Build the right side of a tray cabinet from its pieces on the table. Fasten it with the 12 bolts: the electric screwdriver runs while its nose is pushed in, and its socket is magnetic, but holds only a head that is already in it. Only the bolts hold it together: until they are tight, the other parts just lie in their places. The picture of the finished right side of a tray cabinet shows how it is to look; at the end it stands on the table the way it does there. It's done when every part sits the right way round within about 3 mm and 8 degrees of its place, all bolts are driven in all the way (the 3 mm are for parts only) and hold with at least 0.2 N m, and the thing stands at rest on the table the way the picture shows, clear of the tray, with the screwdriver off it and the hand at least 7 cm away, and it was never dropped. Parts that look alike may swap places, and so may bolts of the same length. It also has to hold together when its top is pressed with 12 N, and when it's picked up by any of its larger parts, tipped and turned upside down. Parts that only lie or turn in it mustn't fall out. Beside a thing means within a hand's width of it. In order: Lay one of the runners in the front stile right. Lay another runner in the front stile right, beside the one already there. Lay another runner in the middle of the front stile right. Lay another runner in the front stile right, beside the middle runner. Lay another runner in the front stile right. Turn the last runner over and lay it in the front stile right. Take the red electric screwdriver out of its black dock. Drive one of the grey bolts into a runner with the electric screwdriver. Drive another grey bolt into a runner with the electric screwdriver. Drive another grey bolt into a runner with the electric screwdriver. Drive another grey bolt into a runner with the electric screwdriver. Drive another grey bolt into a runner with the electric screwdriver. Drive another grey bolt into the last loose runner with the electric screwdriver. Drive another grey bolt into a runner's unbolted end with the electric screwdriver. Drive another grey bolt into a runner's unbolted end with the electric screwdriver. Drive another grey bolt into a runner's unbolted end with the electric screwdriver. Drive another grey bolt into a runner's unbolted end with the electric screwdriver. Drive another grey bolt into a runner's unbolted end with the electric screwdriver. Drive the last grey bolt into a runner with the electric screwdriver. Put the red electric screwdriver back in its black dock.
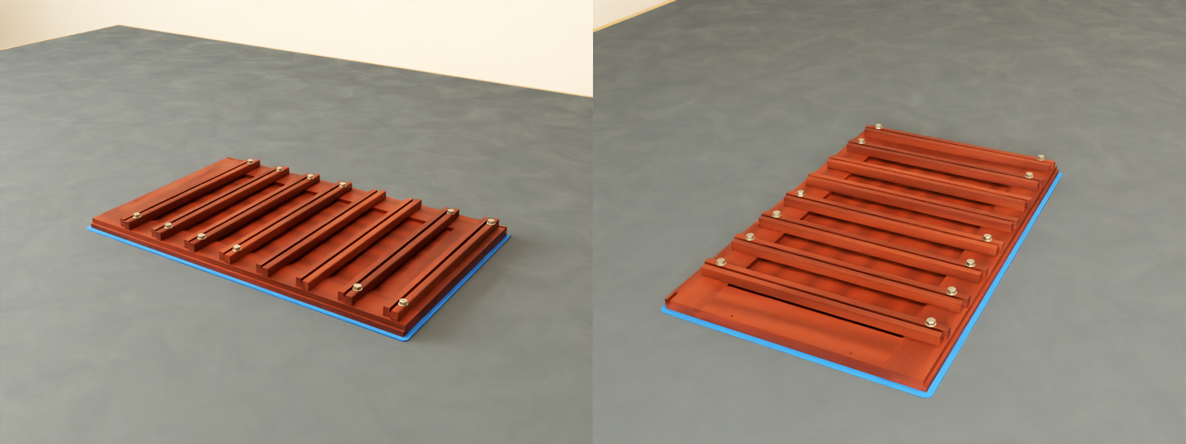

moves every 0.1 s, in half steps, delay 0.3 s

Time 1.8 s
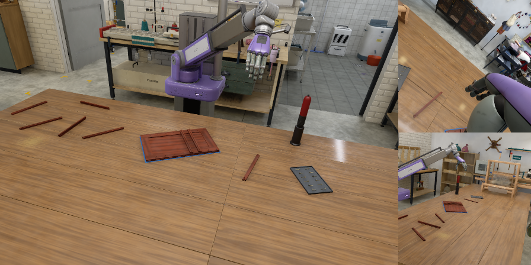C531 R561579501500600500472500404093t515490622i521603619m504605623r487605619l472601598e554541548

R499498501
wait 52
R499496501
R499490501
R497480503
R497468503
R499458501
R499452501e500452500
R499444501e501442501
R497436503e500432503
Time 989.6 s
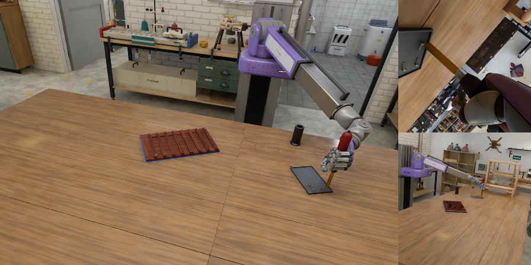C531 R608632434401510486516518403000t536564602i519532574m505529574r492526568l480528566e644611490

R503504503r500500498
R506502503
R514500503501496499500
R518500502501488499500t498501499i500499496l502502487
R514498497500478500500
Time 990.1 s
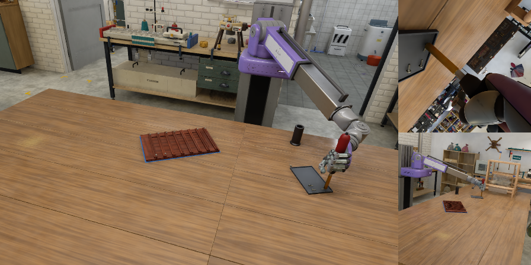C531 R608634434401510486516518403000t536564602i519531574m505529574r492526569l480528566e644612490

R506498494500470500500
R502498493500466500500r500499498
R502500493500464500500i501500496l502501486
R502500493500464500500
R497500494500468500500
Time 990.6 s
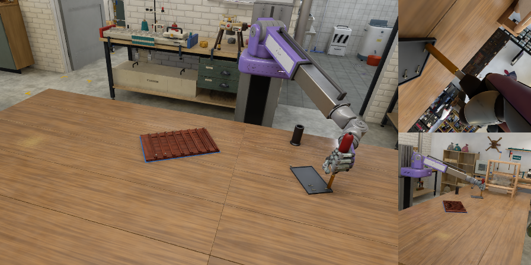C531 R611634433404510474528519406000t536564602i519531574m505529574r492526568l480528566e643612495

R486500491500478500500
R476500487
R468500484r500500498
R468500484
R468500487
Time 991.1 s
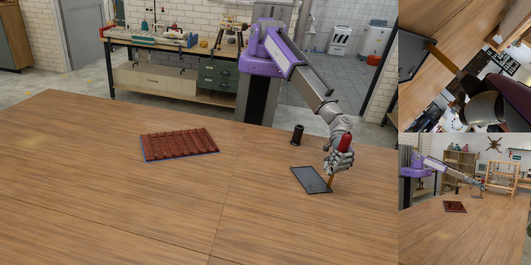C531 R611634430414511450551519416000t536564602i519532573m505529574r492526568l480528566e633611501

R469500488
R475500494499502501500
R480498497
R484498501499502501500
R484500501499502501500i502499497
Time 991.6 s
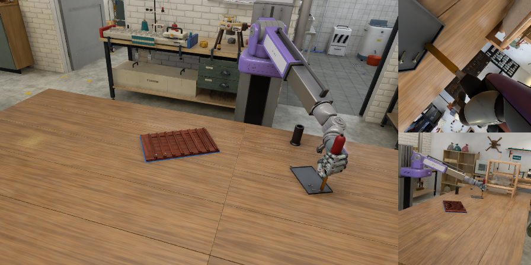C531 R603634426415511449552519417000t536564602i519532573m505529574r492526568l480528566e626611497

R484500501499504501500
R484500501
R483500500499504501500
R483498500
R484498498
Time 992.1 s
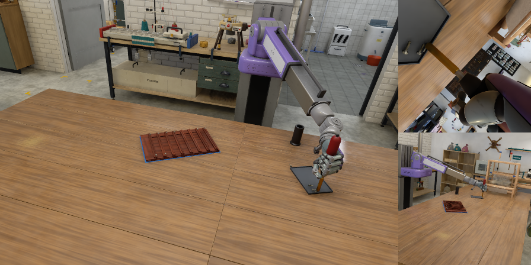C531 R600634425413511451550519415000t536564602i519531574m505529574r492526568l480528566e624611496

R486498500500502503500i501499497r500501498
R489498500
R490496498l502501485
R494492500
R499488501r500500498
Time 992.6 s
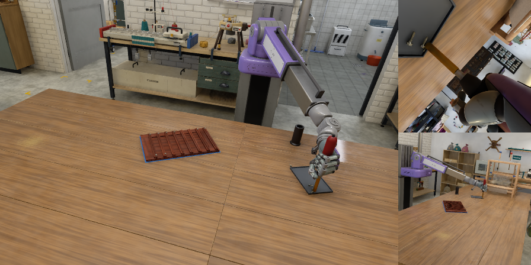C531 R596634425412511453548519414000t536564602i519531574m505529574r492526568l480528566e622611495

R504484504i500500497
R506486503
R504490504
R501494501l502501485
Rr500499498
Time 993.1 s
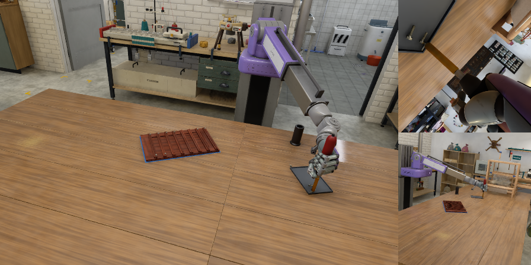C531 R596632425412510453548519414000t536564602i519531574m505529574r492527568l480528566e622610495

hold
Ri501499497
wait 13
R499496504500504497500
R498496510500516497500
R500496514501526499500
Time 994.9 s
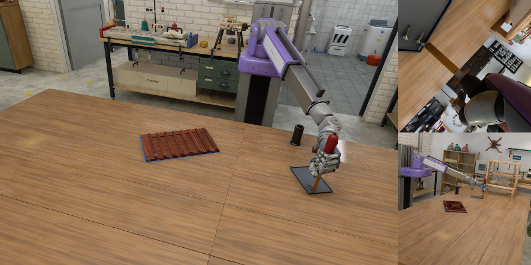C531 R597632425412509453548519414000t536564602i519532574m505529574r492526568l480528566e622610495

R501496516501534499500r499500499
R500496517501540499500
R500496520500542500500
R500498520500542500500
R498500518501540499500
